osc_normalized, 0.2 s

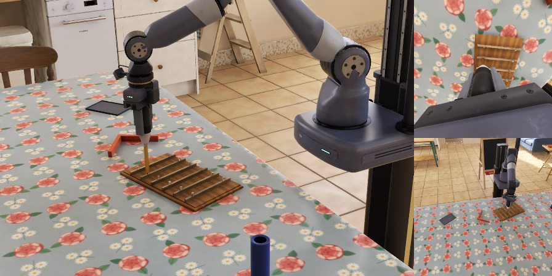R 600 -150 157, 0 0 -100, -77 -64 0, 36. Base. Camera 1099 1287 773, -39 -83 -40, -90 44 -3

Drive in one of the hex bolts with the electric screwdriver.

[-0.002, 0.000, -0.012, 0.000, 0.000, 0.000, 1.00, 0.000, 0.000, 0.000]
